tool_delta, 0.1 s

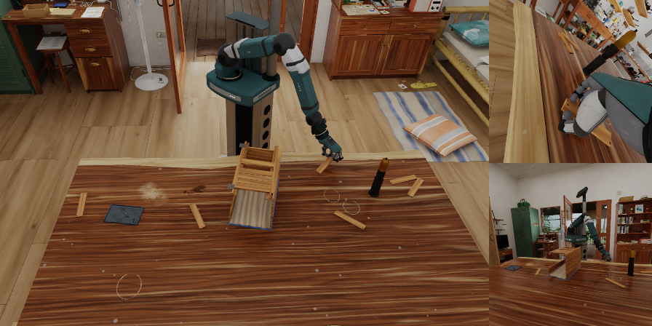R 430 1246 1339, 4 100 1, 76 -2 -65, 13, tips 17 27 107, 18 63 108, 7 45 63. Base. Camera 1282, 1 69 73, 100 -1 0

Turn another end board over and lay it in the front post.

R499502466494507509487t499504497i502490495m500500500 B500500500
